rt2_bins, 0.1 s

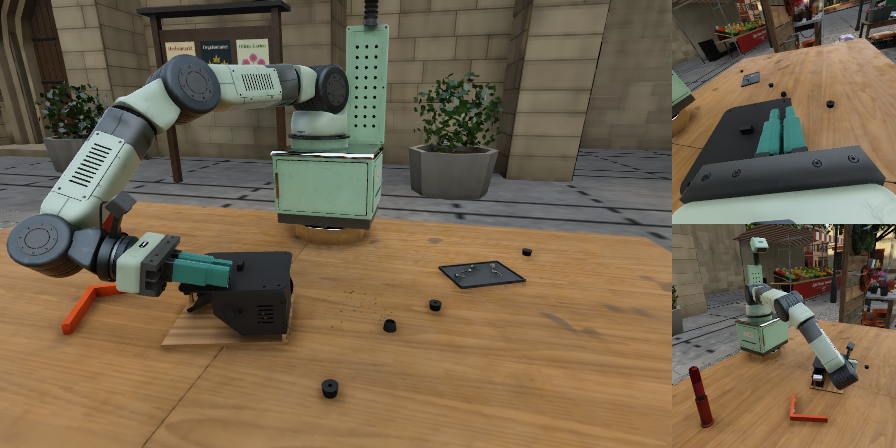R 514 -36 120, -30 93 -21, 95 30 -3, 8. Camera 934 229 353, -92 -21 -32, -22 97 0

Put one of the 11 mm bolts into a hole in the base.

0 128 128 128 128 128 128 255
